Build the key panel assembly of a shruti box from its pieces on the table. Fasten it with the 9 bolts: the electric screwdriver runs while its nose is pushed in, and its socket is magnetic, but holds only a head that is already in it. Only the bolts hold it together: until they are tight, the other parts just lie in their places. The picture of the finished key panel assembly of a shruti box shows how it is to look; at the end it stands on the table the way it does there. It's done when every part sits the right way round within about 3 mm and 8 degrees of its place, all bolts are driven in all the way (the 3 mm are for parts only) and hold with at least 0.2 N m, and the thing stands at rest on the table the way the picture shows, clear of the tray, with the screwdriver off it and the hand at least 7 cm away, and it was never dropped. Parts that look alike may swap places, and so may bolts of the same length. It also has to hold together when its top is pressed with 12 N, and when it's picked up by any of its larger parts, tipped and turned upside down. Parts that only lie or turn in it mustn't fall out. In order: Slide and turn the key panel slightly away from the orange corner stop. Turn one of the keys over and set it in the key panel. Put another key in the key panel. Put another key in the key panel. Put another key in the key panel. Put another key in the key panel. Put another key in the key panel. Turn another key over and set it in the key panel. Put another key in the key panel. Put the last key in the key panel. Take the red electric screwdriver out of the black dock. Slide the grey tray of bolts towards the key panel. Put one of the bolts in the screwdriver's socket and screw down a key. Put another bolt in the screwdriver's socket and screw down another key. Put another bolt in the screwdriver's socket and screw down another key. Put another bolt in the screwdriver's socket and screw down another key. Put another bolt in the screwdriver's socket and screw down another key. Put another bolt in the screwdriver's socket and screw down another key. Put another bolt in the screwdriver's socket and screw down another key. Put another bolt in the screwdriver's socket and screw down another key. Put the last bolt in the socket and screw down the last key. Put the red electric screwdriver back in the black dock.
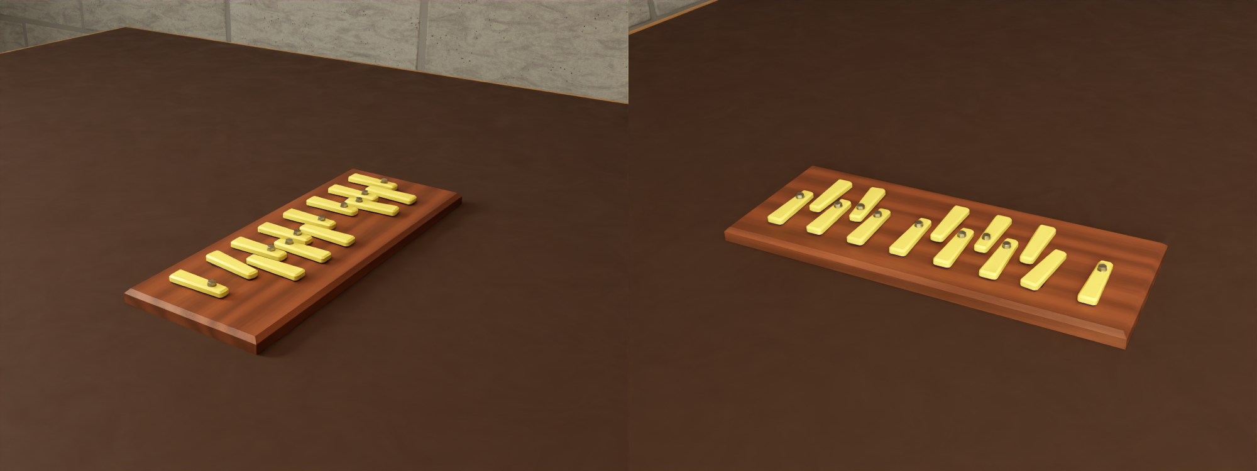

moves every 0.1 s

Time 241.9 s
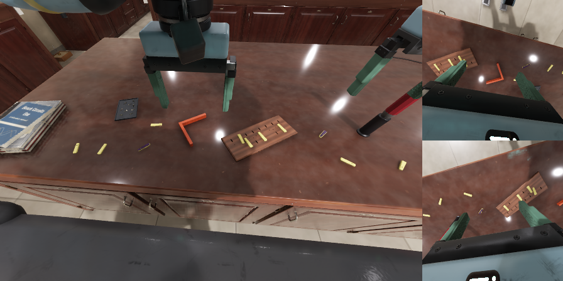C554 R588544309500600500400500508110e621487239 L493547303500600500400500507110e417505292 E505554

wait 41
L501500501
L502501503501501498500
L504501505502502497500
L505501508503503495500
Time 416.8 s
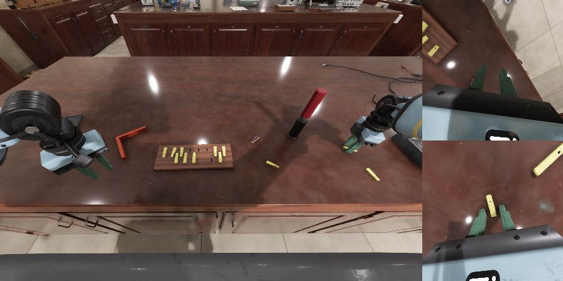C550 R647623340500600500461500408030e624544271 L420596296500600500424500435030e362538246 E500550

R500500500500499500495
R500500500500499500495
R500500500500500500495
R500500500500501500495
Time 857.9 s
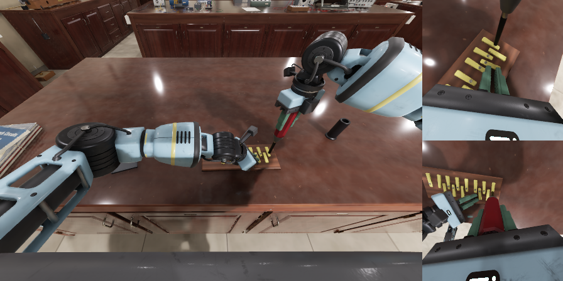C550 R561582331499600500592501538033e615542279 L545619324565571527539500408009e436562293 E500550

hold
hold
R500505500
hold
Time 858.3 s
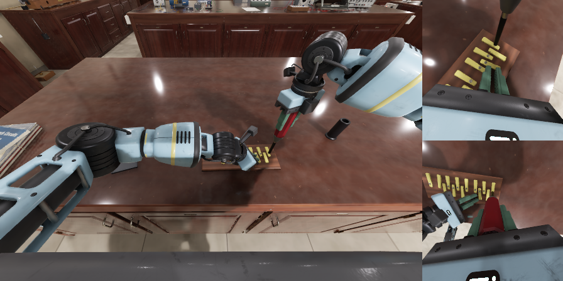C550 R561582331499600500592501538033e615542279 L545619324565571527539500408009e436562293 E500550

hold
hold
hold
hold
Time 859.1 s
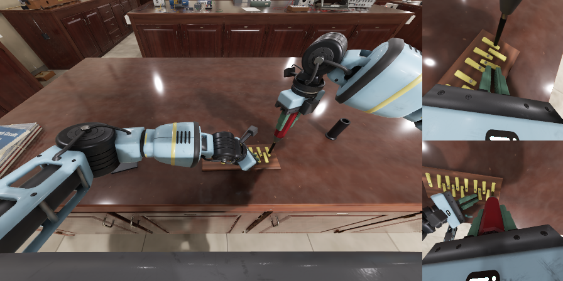C550 R561583331499600500592501538033e616542279 L545619324565571527539500408009e436562293 E500550

R500505500
hold
hold
hold
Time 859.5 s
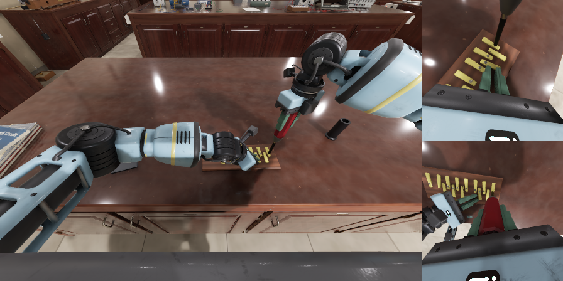C550 R561583331499600500592501538033e616542279 L545619324565571527539500408009e436562293 E500550

hold
hold
hold
hold
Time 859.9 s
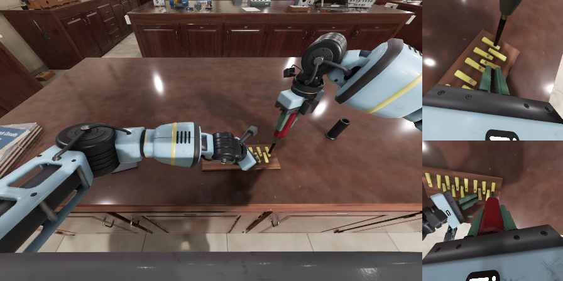C550 R561583331499600500592501538033e616542279 L545619324565571527539500408009e436562293 E500550

hold
hold
hold
R500505500
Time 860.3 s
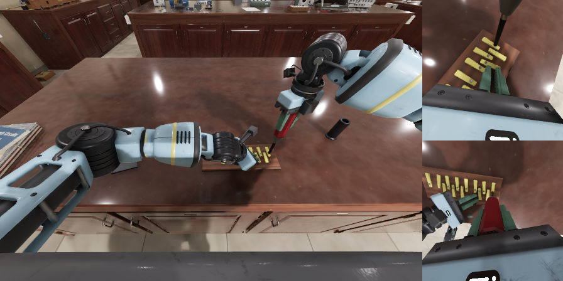C550 R561583331499600500592501538033e616542279 L545619324565571527539500408009e436562293 E500550

hold
hold
R500505500
hold
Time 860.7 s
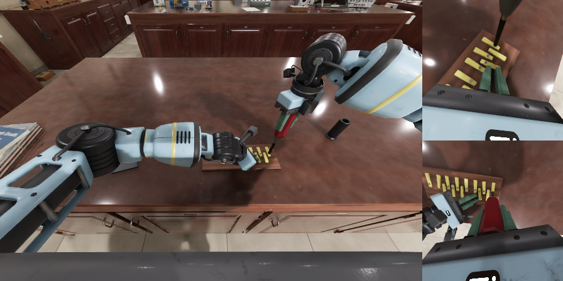C550 R561583331499600500592501538033e616543279 L545619324565571527539500408009e436562293 E500550

hold
hold
R500505500
hold
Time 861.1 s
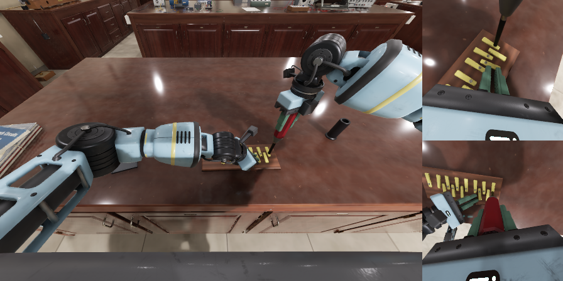C550 R561583331499600500592501538033e616543279 L545619324565571527539500408009e436562293 E500550

hold
R500505500
hold
hold
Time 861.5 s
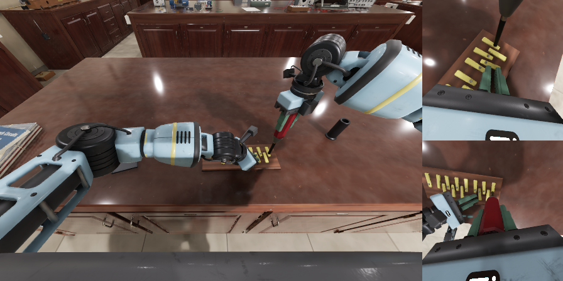C550 R561583331499600500592501538033e616543279 L545619324565571527539500408009e436562293 E500550

hold
R500505500
hold
hold
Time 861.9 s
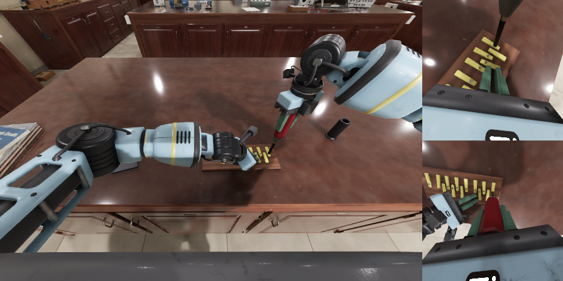C550 R561583331500600500592501538033e616543279 L545619324565571527539500408009e436562293 E500550

R501505500
hold
R500505500
hold
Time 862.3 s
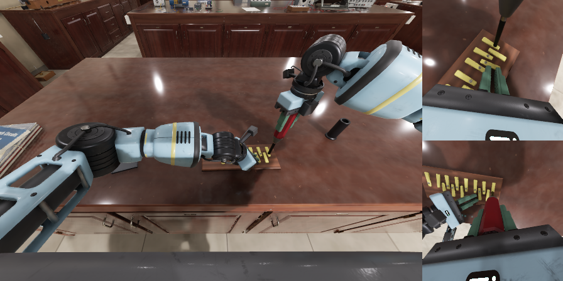C550 R561584331499600500592501539033e616543279 L545619324565571527539500408009e436562293 E500550

hold
hold
hold
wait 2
Re495526501
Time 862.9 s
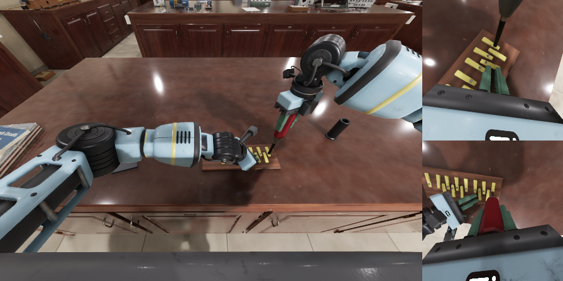C550 R561584331499600500592501538033e616543279 L545619324565571527539500408009e436562293 E500550

hold
hold
R501505501500500500500
hold
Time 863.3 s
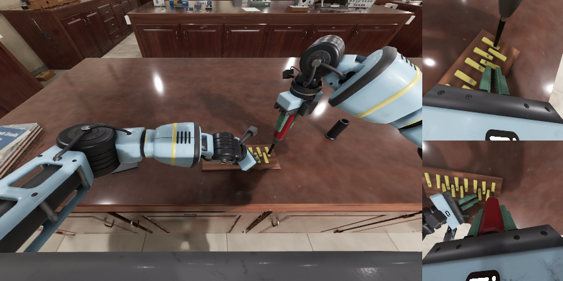C550 R561584332500600500592501539033e614549280 L545620324565571527539500408009e436562293 E500550

hold
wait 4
L500502500500500500491
R501504500e503498499 L499506500
R500503500 L499507500
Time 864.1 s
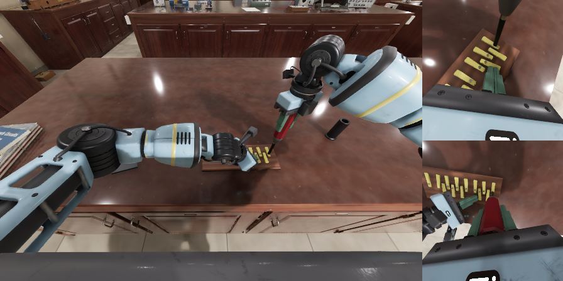C550 R561584332500600499592501539033e614548280 L545620324565571527538500408000e436563293 E500550

R500502500e503494498 L499506500
R501500500
R501499500
R501499500
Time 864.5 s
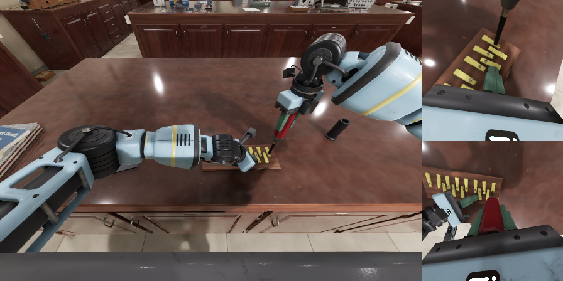C550 R561583331500600500592500539033e615546280 L545621324566570528538500408000e436563293 E500550

R501497501e501493500
R501494501
R500490500e501488500
R501486500 L500500500
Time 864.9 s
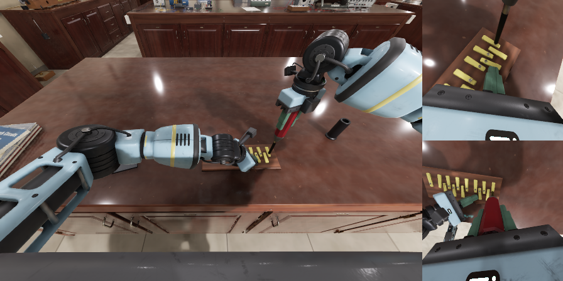C550 R561581331500600500592501538033e615543279 L545621324566570527538500408000e436563292 E500550

R502485500 L500494500
R508484498500501500500e505488496 L494486499499500502500
R517483495500503500500e512483489 L482483497499500503500
R526482492500504500500 L469484495498500505530
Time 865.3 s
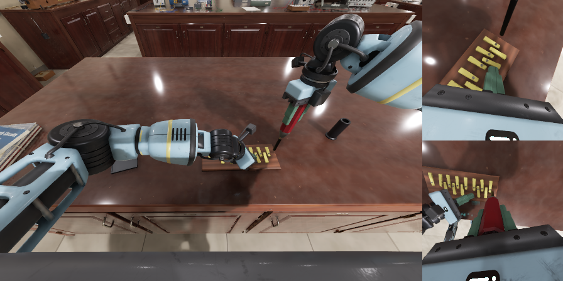C550 R565575330500600500593500537033e617538277 L541617323564572527539500408000e432559293 E500550

R533481490500505500500 L459489492497500507500
R537481488500506500500e522491478 L452493490496500508500
R538478488500506500500e522484475 L450493489496500508500
R536480488500505500500 L449493489497500509500
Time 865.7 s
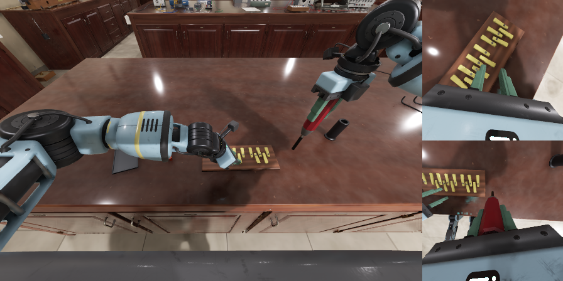C550 R578569327500600500595500530033e627534268 L524613320557579524539500408030e417552292 E500550

R533483490500504500500 L449494489497501509500
R528487491500504500500 L448496488496501509500
R523487493500504500500 L448494489496500509500e465482489
R518490494500503499500e506496490 L448494489496500509500
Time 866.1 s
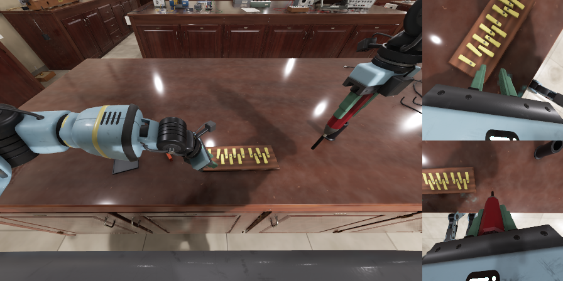C550 R591563323499600500597501524033e632534261 L503611316546586520538501408030e402545288 E500550

R514492496 L448494489496500509500e467485483
R509492499501501500500e503494494 L449492491496500508500
L447497488495500509500
L449490492497500509500
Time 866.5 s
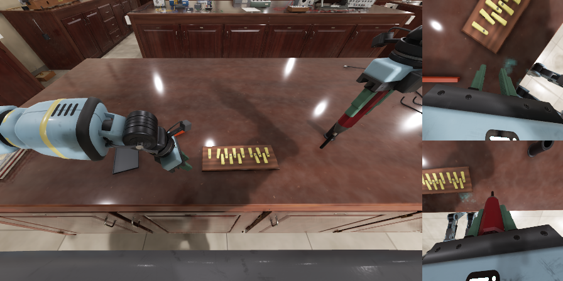C550 R597560322500600501598500521033e634532259 L478608311534593515539501408030e388539279 E500550

R500502499 L449496489496500509500
L450493489496500509500
L449492488496500509500
L448492489496500509500
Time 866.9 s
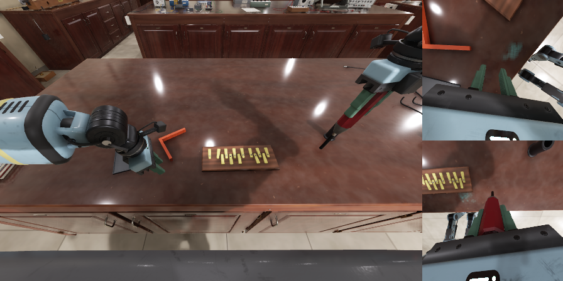C550 R597561322500600500598500521033e634533259 L458606306523597510539500408030e376536268 E500550

L448493490496500509500
L449493491496500509500
L450493491497500509500
L453493491497500508500
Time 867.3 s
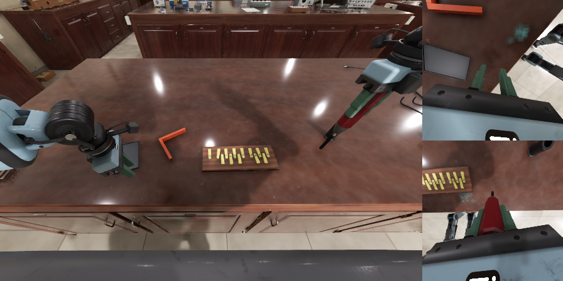C550 R597561322500600500598500521033e634533259 L434603301509599504539500408030e366535255 E500550

L459494491497500507500
L468495493498500506500
L476496495498500504500
L485498497499500503500
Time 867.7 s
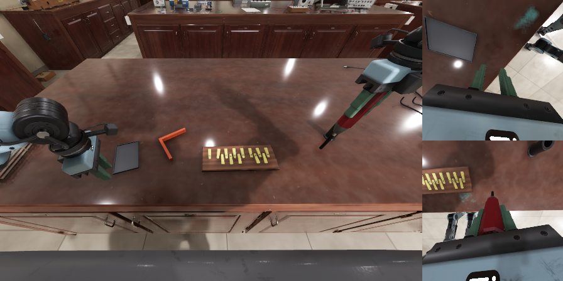C550 R597561322500600500598500521033e634533259 L419600298501600501539500408030e362536246 E500550

hold
hold
L500500500
hold
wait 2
